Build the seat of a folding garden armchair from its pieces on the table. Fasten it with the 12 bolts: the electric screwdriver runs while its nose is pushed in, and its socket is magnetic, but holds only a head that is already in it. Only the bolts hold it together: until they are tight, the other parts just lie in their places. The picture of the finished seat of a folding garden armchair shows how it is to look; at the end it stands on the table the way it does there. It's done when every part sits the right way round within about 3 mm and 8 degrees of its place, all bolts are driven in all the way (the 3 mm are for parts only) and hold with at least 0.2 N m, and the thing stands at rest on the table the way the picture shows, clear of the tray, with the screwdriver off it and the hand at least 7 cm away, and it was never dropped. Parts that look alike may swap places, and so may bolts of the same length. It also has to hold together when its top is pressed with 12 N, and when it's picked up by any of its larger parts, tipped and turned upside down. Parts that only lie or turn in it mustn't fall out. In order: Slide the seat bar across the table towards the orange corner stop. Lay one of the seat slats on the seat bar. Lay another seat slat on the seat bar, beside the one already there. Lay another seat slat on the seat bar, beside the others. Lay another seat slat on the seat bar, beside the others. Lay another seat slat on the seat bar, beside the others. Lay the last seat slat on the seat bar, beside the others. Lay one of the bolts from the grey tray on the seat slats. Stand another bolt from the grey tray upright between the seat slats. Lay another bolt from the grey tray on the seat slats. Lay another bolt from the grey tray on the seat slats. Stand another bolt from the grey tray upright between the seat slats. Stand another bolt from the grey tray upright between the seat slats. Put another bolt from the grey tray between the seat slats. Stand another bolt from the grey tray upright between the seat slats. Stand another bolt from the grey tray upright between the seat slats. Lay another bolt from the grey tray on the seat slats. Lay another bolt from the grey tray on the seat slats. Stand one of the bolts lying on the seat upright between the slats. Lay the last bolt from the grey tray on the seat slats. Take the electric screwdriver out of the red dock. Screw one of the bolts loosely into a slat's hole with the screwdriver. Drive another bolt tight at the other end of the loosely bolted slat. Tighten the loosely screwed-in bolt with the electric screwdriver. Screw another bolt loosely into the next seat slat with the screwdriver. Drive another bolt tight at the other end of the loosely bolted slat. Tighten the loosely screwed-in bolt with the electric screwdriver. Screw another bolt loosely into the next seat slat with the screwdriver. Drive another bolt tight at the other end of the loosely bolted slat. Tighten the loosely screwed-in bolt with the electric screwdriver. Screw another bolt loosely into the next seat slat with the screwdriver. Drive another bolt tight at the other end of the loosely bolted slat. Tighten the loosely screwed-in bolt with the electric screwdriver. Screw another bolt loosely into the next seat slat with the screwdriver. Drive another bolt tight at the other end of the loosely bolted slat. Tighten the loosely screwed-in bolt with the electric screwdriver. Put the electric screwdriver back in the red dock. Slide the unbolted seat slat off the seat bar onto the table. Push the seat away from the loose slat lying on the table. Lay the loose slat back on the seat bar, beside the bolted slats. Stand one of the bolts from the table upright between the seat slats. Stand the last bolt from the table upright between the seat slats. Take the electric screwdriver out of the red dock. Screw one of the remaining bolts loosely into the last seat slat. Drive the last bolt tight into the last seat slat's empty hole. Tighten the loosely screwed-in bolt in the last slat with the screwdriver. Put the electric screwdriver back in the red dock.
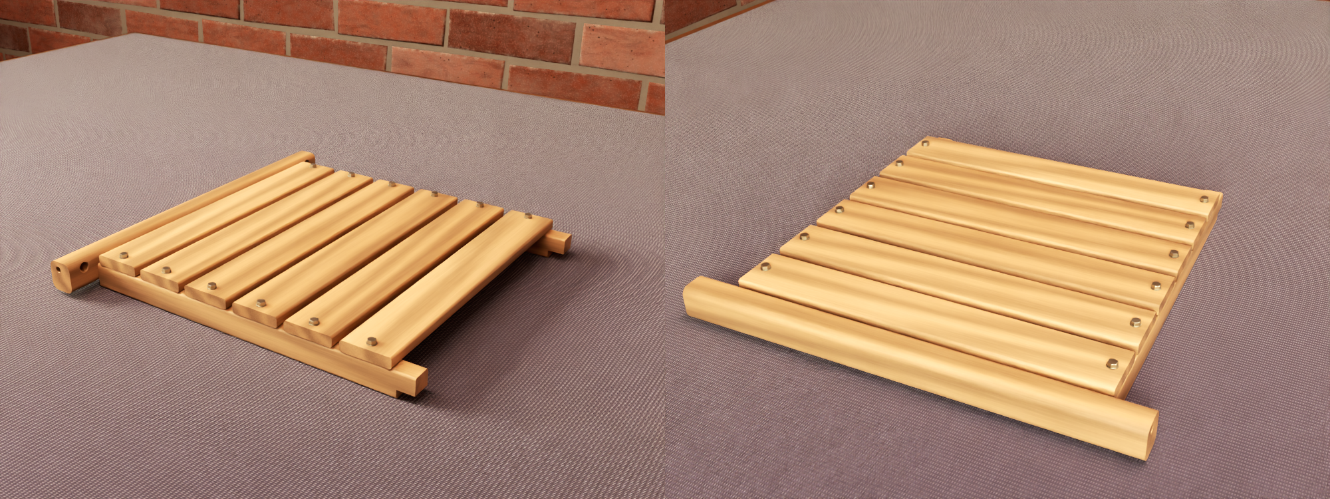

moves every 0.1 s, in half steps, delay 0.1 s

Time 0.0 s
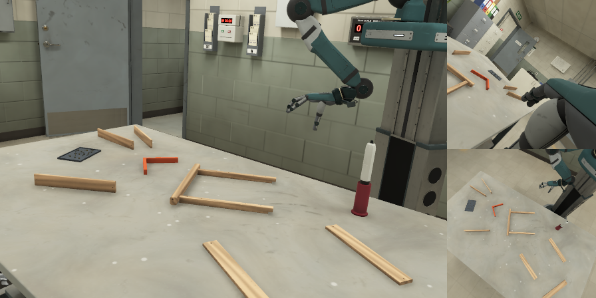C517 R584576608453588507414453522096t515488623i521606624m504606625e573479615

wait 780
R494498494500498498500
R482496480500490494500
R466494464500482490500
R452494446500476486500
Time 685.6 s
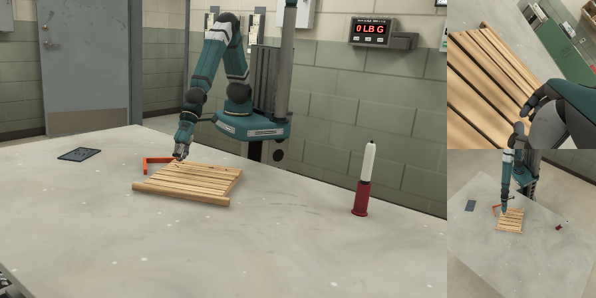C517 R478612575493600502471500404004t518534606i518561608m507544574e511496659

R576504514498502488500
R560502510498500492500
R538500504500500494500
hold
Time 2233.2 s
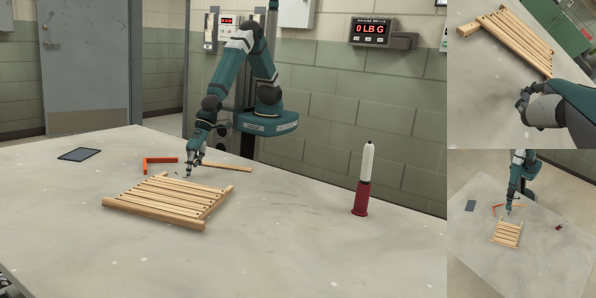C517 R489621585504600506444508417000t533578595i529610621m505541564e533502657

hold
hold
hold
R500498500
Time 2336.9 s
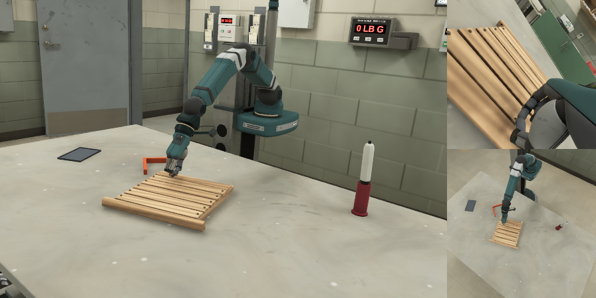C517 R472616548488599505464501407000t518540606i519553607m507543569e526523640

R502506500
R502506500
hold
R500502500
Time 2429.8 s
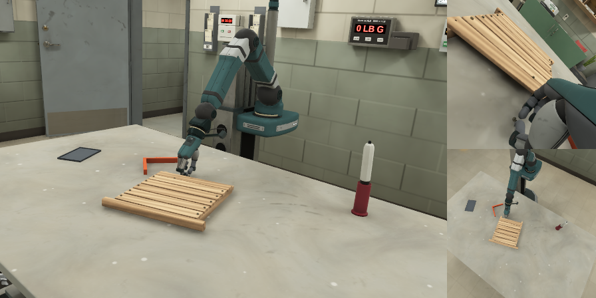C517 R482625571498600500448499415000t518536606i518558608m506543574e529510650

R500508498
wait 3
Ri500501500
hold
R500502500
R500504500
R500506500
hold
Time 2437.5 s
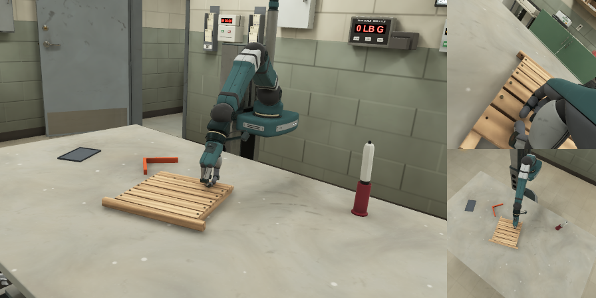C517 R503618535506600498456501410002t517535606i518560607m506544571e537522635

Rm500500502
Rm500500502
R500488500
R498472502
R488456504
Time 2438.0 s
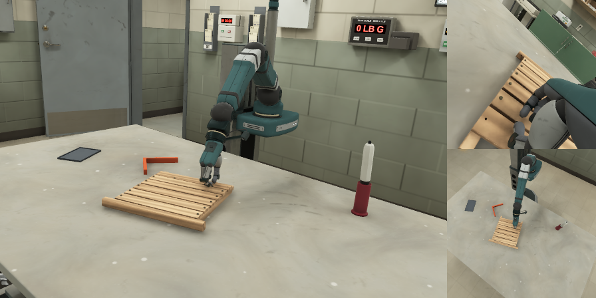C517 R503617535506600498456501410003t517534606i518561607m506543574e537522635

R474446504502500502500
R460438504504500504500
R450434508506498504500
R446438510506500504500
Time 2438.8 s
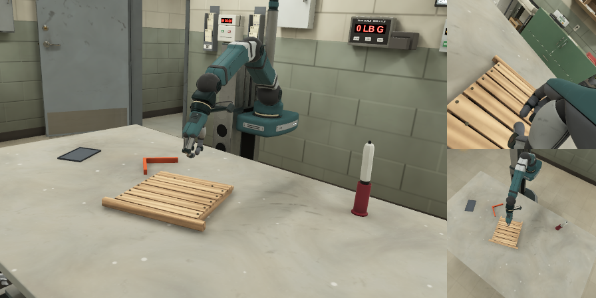C517 R488594538502600503456504410004t517534606i518561607m506543574e533518640

hold
hold
hold
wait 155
R506492510498496504500
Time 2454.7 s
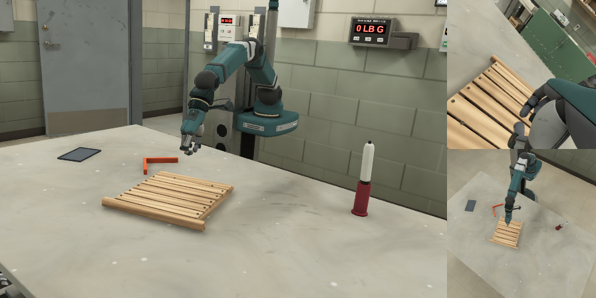C517 R487594538502600504456504410004t517534606i518561607m506543574e533518640

R514480530496492508500
R526464552496486514500
R536454570494480518500
R546452576494478522500
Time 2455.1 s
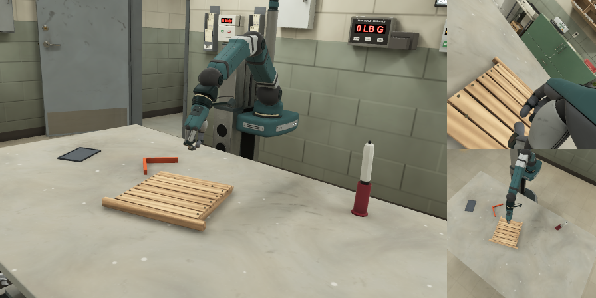C517 R490590543496600501461500408004t517534606i518561607m506544574e536510646

R556454576494474524500
R566460564494472524500
R578468546494470522500
R586476524494470522500
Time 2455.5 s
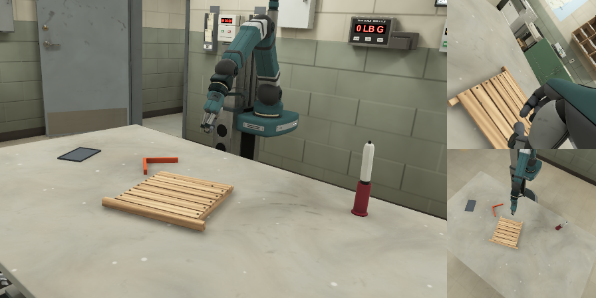C517 R502580559478597492482488402004t517534606i518561607m506543574e548492666

R594482506496468520500
R600490494496466518500
R606496484494468516500
R608500478494468514500
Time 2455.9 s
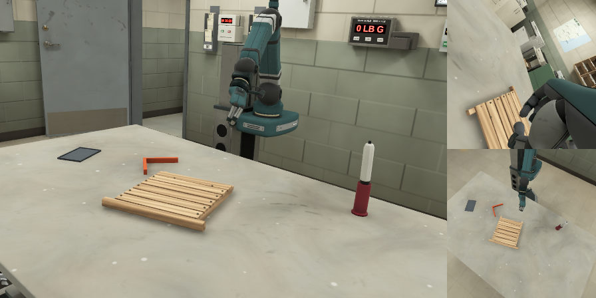C517 R520577560467593482507483402004t517534606i518561607m506543574e555488672

R608500478494468514500
R608500478492468516500
R610500483492468516500
R610502489492468514500
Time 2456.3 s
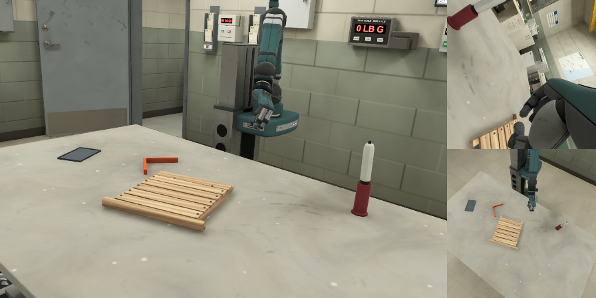C517 R541576555462587469531481407004t517534606i518561607m506543574e560488672

R608502494490470514500
R608504500490470514500
R608502502490470514500
R610502507488470514500
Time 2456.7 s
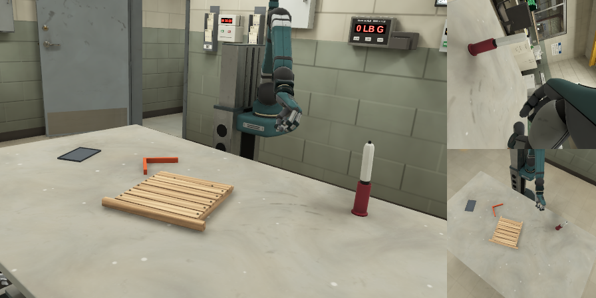C517 R563577554461581455553480418004t517534606i518561607m506543574e564488672

R610500511488470514500
R610502515488470514500
R610500515486470512500
R608502510486470512500
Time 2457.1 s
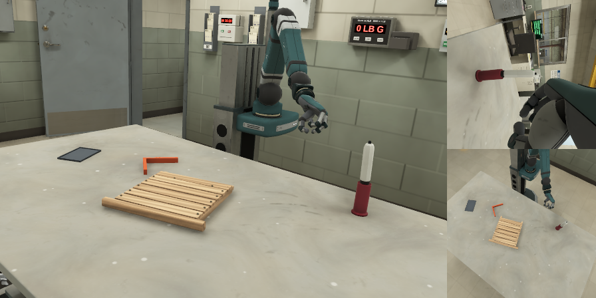C517 R582576555464573442569480431004t517534606i518561607m506543574e568488673

R606502502484472514500
R602506486482472516500
R596510468478474518500
R580512446476478520500
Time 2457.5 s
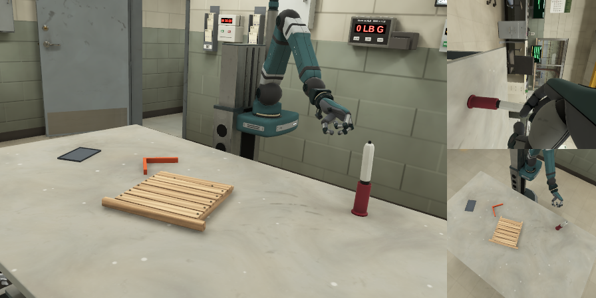C517 R603576555470562428584481449004t517534606i518561607m506543574e573489670

R564510424474484520500
R548510414474488520500
R538512416474490518500
R528510428478494516500
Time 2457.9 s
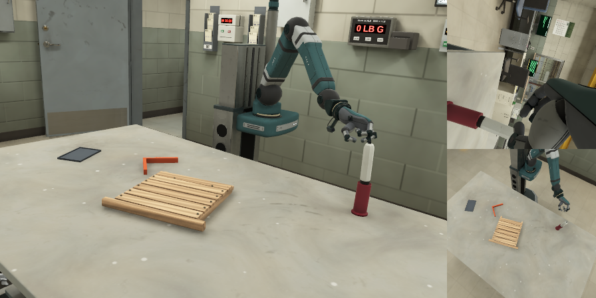C517 R616578540472545415592486463004t517534606i518561607m506544574e580498657

R518506444484496512500
R510502464490498508500
R504500484
R502500496498500500500
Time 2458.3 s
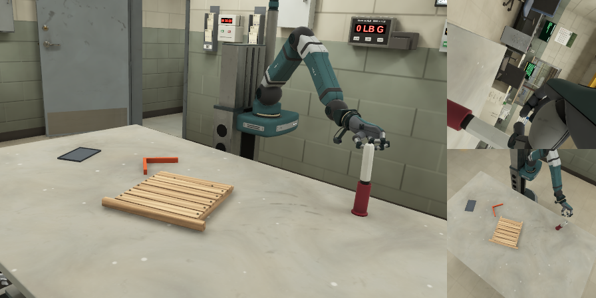C517 R620579528472532409594491467004t517534606i518561607m506544574e584506648

R500500500
hold
hold
Rt502500501i500501500
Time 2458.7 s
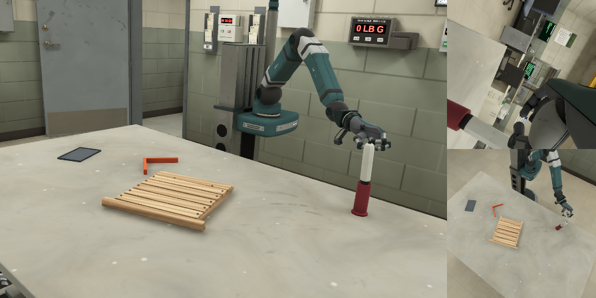C517 R621579527472531409594490467004t517534606i518561607m506544574e584506647

Rt514507503i500505500m499502506
Rt535521500i501510499m499507516
Rt545537489i502513498m498521528
Rt536549474i504513498m498533529
Rt516544471i504511498m500528519
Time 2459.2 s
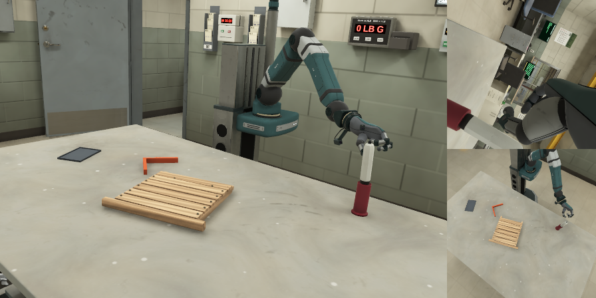C517 R621579527472531409594490467000t550551608i519570606m505550590e584506647

Rt497530480m501517509
Rt495512492m501511503
Rt496505498
Rt499501501
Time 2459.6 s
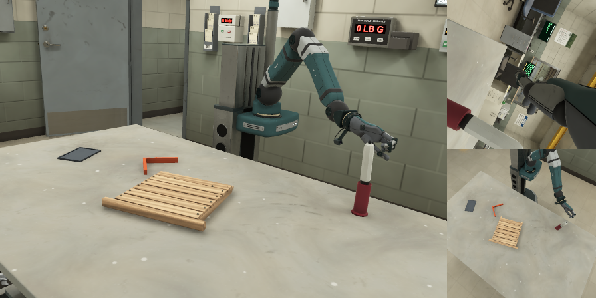C517 R621579527472531409594490467000t565594580i523580604m505579610e584506647

Rt499501500
hold
hold
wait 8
R496506490
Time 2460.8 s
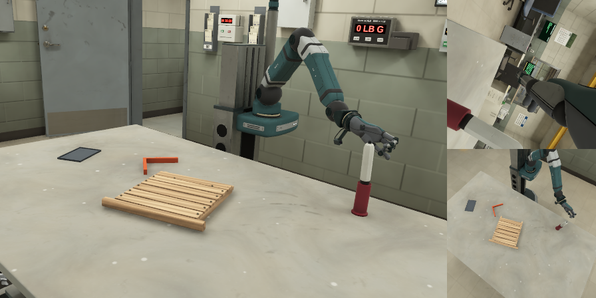C517 R621579527472531409594490467000t564596580i523581604m505584611e584506647

R490516474500502500500
R482528454500506500500
R476536436500506500500
R470538432500508500500
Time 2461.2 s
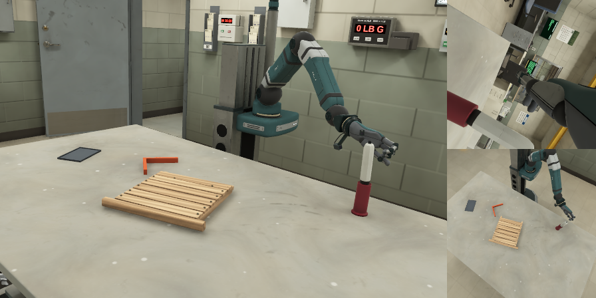C517 R617584518469531410593491464000t564596580i523581604m505584611e584513641

R462534444500508500500
R458526460500508500500
R456518472498508500500
R464512482498506500500
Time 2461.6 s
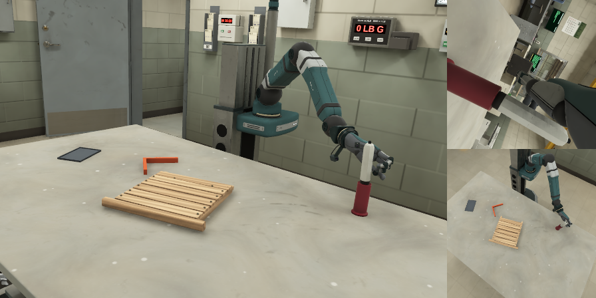C517 R610589509464531412591491460000t564596580i523581604m505584611e583519635

R474506492500504500500
R484500498
R492500500
hold
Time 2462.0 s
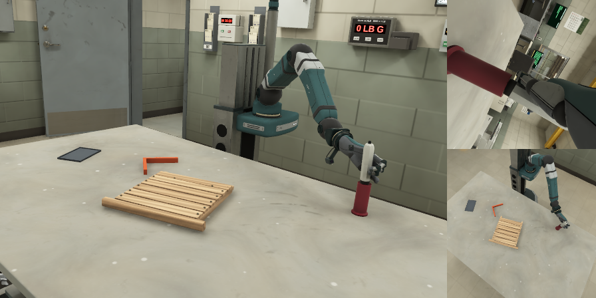C517 R605591508462531413590490457000t564596580i523581604m505584611e581521633

Ri500494496m500494495
Ri500493496m500493495
Ri500493496m500492495
Ri500493496m500492496
Ri500492495m500491495
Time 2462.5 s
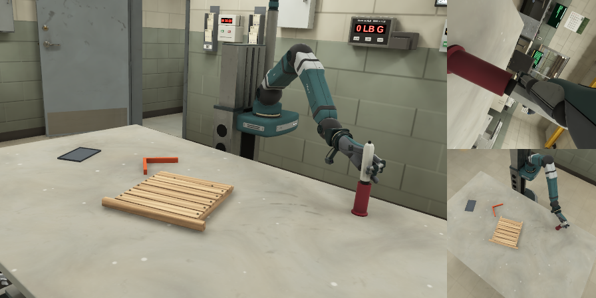C517 R605591508462531413590490457000t564596580i523574600m505576605e581521633

R502500498i500491494m500490494
R504500498502500502500i500492494m500491493
R504500496i499493494m500493494
R504500494504500502500i499494495m500494494
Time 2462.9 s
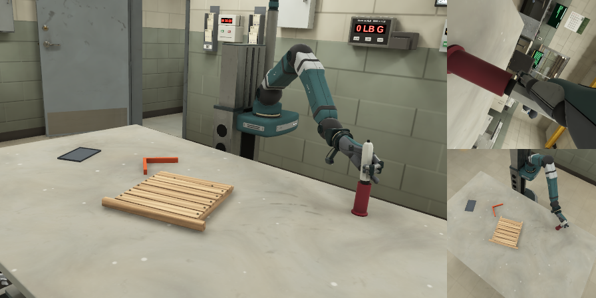C517 R605591507462531413590491457000t565596579i523565595m505565599e581521633

R504502492506500504500i500495495m500495494
R506502490506498504500i500495495m500495494
R506502490506498504500i500495495m500496494
R504504490506498504500i500496494m500496494
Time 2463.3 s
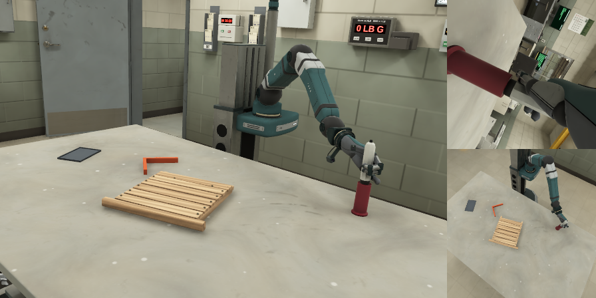C517 R606591506462534414590495458000t565595579i522559590m505558591e581522633

R504504488506498506500i500496494m500496494
R504504488506498504500i500496494m500497494
R502504492504500502500i500496494m500497494
Ri500497494m500498494
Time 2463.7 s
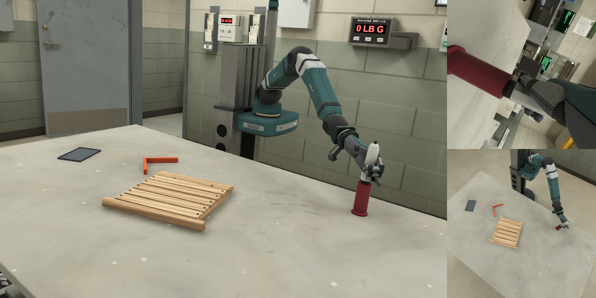C517 R607591504462536415591500459000t565596579i522553587m505554583e582523632

Ri500497494m500498494
Ri500497494m500498494
Ri500497494m500498494
Ri500497494m500499494
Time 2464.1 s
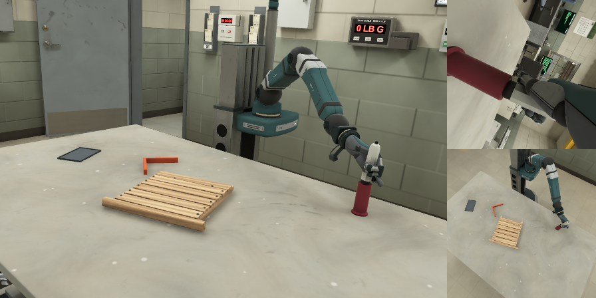C517 R608591504462537415591500459000t565595579i522549585m505550578e582523632

Ri500497494m500499494
Ri500497493m500499494
Rm500499494
Ri500497493m500499494
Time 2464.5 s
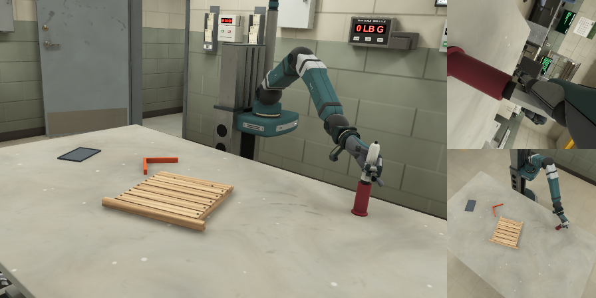C517 R608592504462537415591500459000t565596579i522547583m505547576e582523632

Rm500499493
Ri500498493
R494488500i500498493m500500493
R494468502i500498493m500500493
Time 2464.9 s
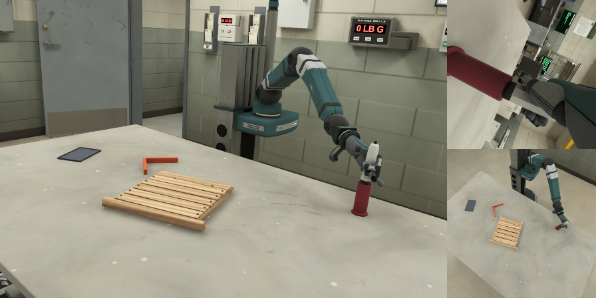C517 R608592504462537415591500459000t564596579i522543581m505544574e582523632

R494442502i500498493m500500493
R494424500i500498493m500500493
R496420498i500498493m500501493
R496420500i500499493m500501493
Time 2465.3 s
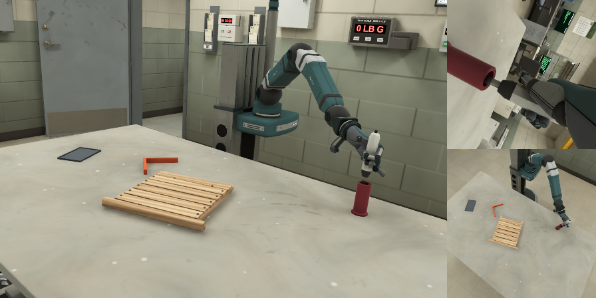C517 R608580504462536415591500459000t563597578i521540578m505541571e581517636

R496418500i500499492m500501493
R496418500m500501492
R478432504502502502500i501499492
R444456508502508500500t501499501i501499492m500502492
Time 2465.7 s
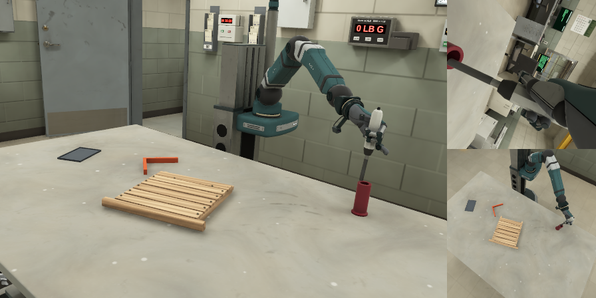C517 R607566504461536415591500458000t563597579i521539576m505539568e579513639

R414476510502512500500m500502492
R400488510502514498500
R398494514500514498500i500499492m500502492
R400496516500514498500
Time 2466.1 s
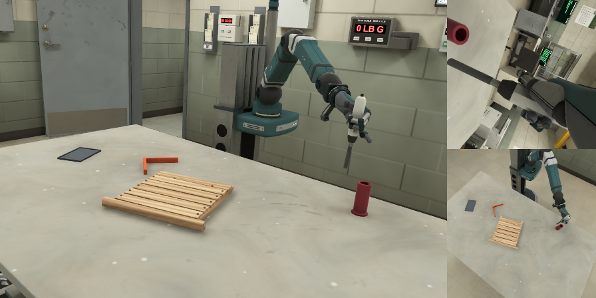C517 R591559506455537419588500452000t565596579i522537575m505538567e574508643

R400496518502514498500
R398494514502516498500i500500492m500502492
R396494514500516500500i500500492
R398498518500516500500
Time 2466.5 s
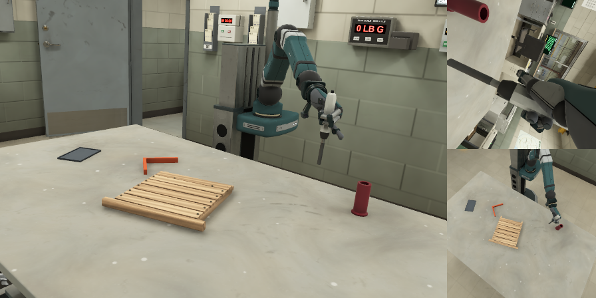C517 R571559509447537424582499443000t565596579i522536574m506537565e568504646

R400500522502516498500i500500492m500503492
R400502524500516498500
R398506524500516498500
R398510524500516500500i500500492m499503492
